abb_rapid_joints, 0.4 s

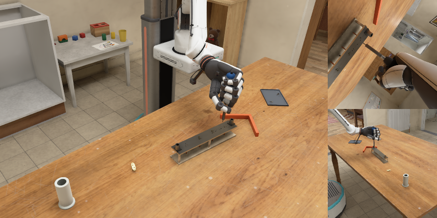R joints 43 26 115 -24 -48 -58, 651 -460 192, 54 -82 -17, 80 56 -19, 0, tips 49 92 145, 29 59 90, 8 56 92, -14 51 86, -30 48 82. Torso joints 448. Base. Camera 1114 -1167 717, -61 57 -55, 68 73 1
MoveAbsJ [42.8,25.5,115.4,-23.5,-48.2,-57.8], vmax, fine, tool0;
g_MoveTo 0.0;
Set_thumb [49.2,91.8,145.1];
Set_index [29.3,59.5,89.7];
Set_middle [7.9,55.7,92.0];
Set_ring [-13.5,50.8,85.8];
Set_little [-30.4,48.4,81.9];
Set_torso [448.0];
Set_base [0.0,0.0,0.0];

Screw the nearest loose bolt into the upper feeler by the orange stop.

MoveAbsJ [42.1,25.4,116.4,-22.3,-48.4,-58.5], vmax, fine, tool0;
Set_thumb [49.1,92.1,145.5];
Set_index [29.3,64.5,85.6];
Set_middle [7.6,65.6,85.0];
Set_ring [-15.0,58.8,76.9];
Set_little [-31.5,55.5,71.8];
Set_base [0.0,0.1,0.0];
